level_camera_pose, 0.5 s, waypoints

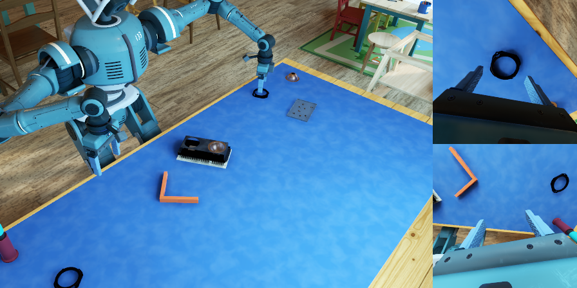R -307 812 866, 0 100 0, -38 0 -92, 85. L 228 1003 1602, 0 100 0, 27 0 96, 90. Base. Camera 1056, 1 65 76, 100 -2 0
R423703467500600500462500408085 L557751650500600500527500596090 B500500500

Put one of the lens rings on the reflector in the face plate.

R423703466 L556760651500600500531500595090
